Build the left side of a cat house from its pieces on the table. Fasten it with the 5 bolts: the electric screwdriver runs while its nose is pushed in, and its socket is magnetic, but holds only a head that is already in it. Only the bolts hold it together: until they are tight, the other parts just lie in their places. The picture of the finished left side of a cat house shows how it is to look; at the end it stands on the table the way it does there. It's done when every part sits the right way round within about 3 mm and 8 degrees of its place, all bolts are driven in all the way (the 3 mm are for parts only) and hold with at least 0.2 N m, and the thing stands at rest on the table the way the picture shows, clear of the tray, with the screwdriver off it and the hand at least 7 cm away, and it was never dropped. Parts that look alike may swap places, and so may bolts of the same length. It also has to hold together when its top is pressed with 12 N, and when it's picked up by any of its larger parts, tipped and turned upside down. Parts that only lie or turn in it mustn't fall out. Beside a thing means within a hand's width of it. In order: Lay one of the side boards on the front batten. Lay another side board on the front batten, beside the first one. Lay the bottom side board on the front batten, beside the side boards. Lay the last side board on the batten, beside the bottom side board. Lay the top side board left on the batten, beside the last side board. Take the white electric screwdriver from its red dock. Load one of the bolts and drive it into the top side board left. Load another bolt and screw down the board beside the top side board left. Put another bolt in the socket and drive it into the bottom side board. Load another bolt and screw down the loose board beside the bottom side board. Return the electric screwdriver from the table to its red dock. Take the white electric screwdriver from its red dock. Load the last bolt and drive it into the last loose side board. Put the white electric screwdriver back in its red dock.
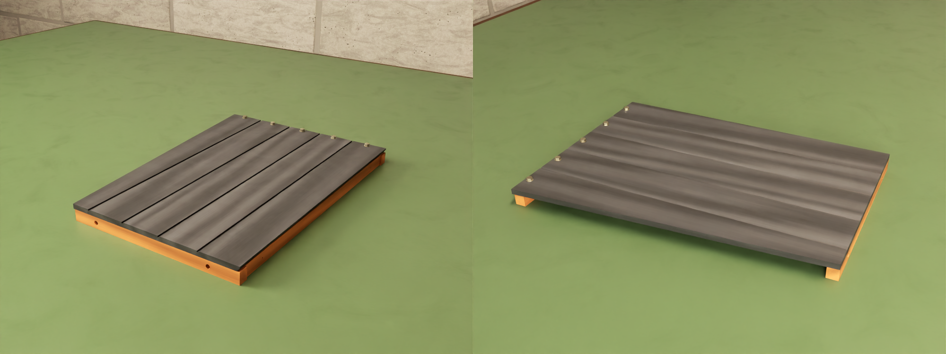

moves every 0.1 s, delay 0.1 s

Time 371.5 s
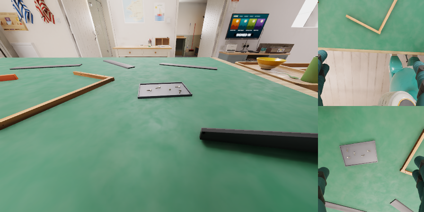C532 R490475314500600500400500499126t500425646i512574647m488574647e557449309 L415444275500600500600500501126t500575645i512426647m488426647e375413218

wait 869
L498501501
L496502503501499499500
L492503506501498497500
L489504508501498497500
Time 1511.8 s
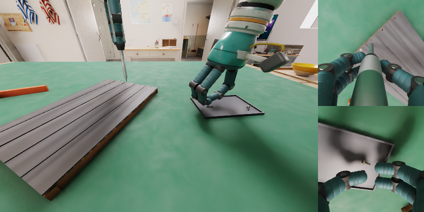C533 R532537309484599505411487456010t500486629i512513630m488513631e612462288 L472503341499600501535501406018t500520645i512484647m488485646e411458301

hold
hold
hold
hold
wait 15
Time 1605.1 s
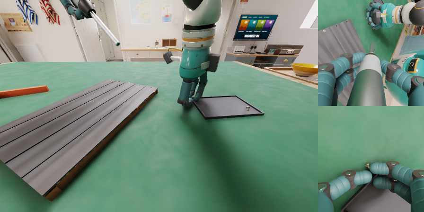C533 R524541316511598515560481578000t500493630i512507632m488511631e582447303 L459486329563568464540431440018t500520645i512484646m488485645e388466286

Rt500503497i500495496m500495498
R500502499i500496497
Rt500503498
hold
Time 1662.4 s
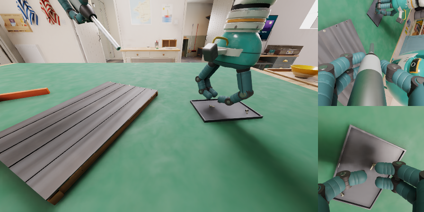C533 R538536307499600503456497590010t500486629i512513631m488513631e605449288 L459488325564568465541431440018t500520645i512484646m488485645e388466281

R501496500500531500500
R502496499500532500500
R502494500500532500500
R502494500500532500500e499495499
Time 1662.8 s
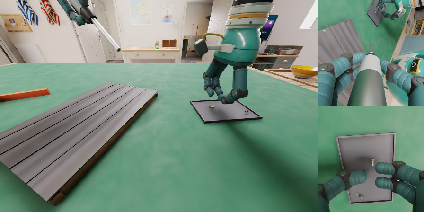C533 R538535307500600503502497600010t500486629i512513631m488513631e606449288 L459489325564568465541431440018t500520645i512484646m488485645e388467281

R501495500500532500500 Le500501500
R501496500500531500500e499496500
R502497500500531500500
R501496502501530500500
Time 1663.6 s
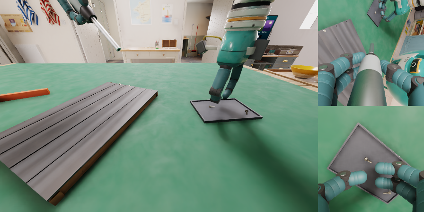C533 R539538308502600502569497573010t500486629i512513631m488513631e604450289 L459489325564568465541431440018t500520645i512484646m488485645e388467281

R500508500
hold
hold
hold
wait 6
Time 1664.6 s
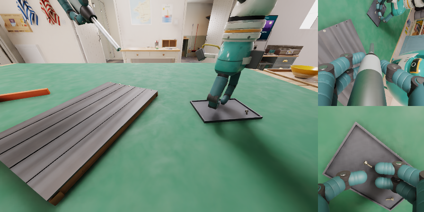C533 R539540308502600502569497573010t500486629i512513631m488513631e604452289 L459489325564568465541431440018t500520645i512484646m488485645e388467281

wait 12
R500502499
R500504499
R500505500e498499502
R500505500 Le500500500
R500504500e500502500
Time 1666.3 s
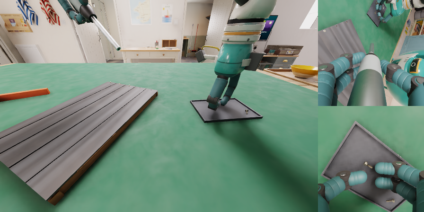C533 R539542308502600502569497573010t500486629i512513631m488513631e603451290 L459489325564568464541431440018t500520645i512484646m488485645e388468282

R500502502
R501508498
R500503500
R500502500
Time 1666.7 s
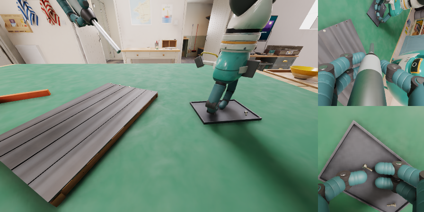C533 R539545308502600502569497573010t500486629i512513631m488513631e603454290 L459490325564568464541431440018t500520645i512484646m488485645e388468281

R501503500
R500500500i500499500
Rt500500501
hold
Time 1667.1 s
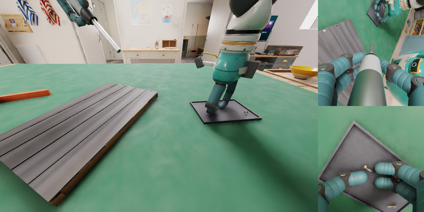C533 R539545308502600502569497573010t500486629i512513631m488513630e603454290 L459490325564568465541431440018t500520645i512484646m488485645e388467281

hold
hold
Rt500499501
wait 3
Rt500502501i500497500m500498500
R501501500t500504500i500495500m500495500
R501502500t500505500i500495500
Rt500504500i500495500m500495500
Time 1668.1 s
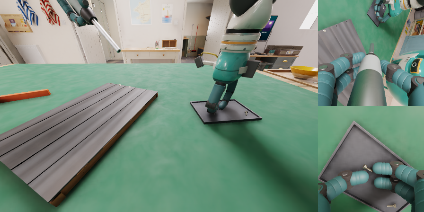C533 R539545308502600502569497573002t500490629i512509631m488509631e604454290 L459490325564568465541431440018t500520645i512484646m488485645e388467281

Rt500503500i500495500m500495500
Rt500503501
Rt500499500i500499500m500499500
Rt500501499i500498499m500498499
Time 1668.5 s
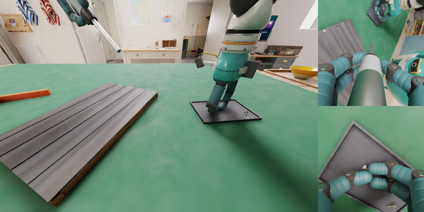C533 R539545308502600503569497573000t500493629i512504630m488505630e604454290 L459490325564568465541431440018t500520645i512484646m488485645e388467281

Rt500503498i500497498m500497498
Rt500504498i500496498m500496498
Rt500502499i500498499m500498499
Ri500499500m500499500
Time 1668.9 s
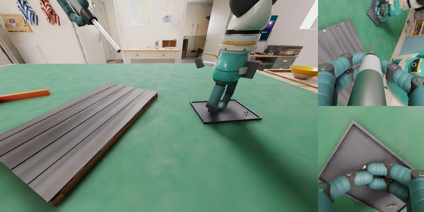C533 R540545308502600502569497573000t500494628i512503629m488503629e604454290 L459490325564568465541431440018t500520645i512484646m488485645e388467281

hold
hold
hold
hold
hold
hold
Lm500522490
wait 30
Li500523490
hold
hold
hold
hold
hold
R500499500 L502500499501500500500
R500494500 L507503497504500499500
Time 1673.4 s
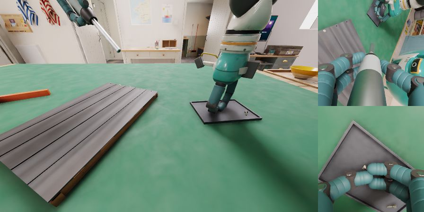C533 R540545308502600502569497573000t500494628i512503629m488503630e604454290 L459490325564568465541431440018t500520645i512484646m488485645e388467281

R499489500500500501500 L514506493507500499500
R496486501498500505500 L523511489511500498500
R493487502495500510500 L530514486515501498500
R490492503491500516500 L535518484518501498500
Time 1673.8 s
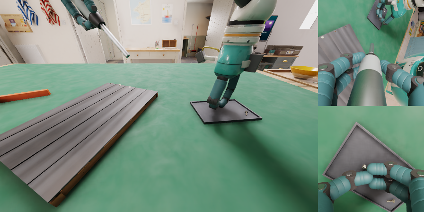C533 R538540308497600500569502573000t500494628i512503630m488503630e606452287 L467494321565571474539439431018t500520645i512484646m488485645e385470278

R485497503488499521500 L538519482520500497500
R482499505486499524500 L538520482519500496500
R482499506486500526500 L535520485517501497500
R482499506486500526500 L529520490511501498500
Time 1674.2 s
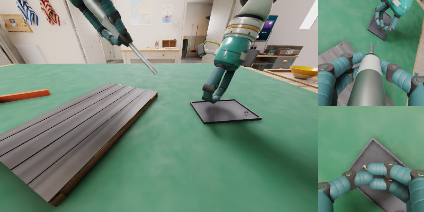C533 R531538309467592482562536570000t500494628i512503630m488503630e612460284 L483502315568573493536459416018t500520645i512484646m488485645e383475276

R483499505487500525500 L523518495506500498500e507509505
R483499504489500522500 L516514498
R485498503491500517500 L511509499i500523489
R487495501495500511500 Li500524489m500520490
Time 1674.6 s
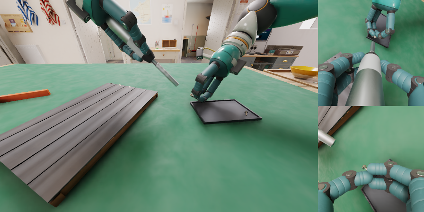C533 R523537311438571467544567560000t500494628i512503630m488503630e612472284 L492509313569572499535465413017t500520645i512483647m488486645e386478279

R490494500498500505500 L501501500
R495496500
hold
R500500500
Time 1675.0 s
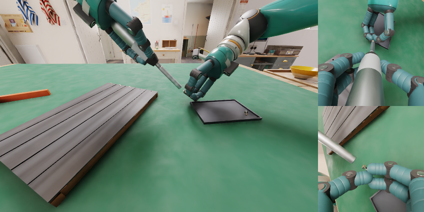C533 R519535311433566464539571558000t500494628i512503630m488503630e611473284 L493510313569572499535465413017t500520645i512483647m488487645e387479279

hold
L500499500
hold
Lm500520491
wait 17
Li500525488
hold
Lm500519491
hold
hold
hold
hold
hold
hold
hold
hold
hold
hold
hold
hold
hold
hold
hold
hold
L502501500
L504503501501500500500
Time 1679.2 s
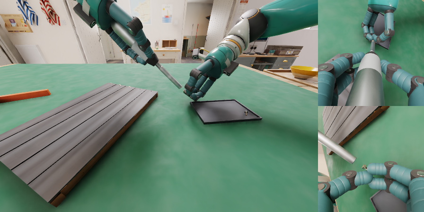C533 R519535311434566464539571558000t500494628i512503630m488503630e611473284 L493510313569572499535465413017t500520645i512483647m488486645e387479279

L505503501501501500500
R500499500 L504503501
L503502501
hold
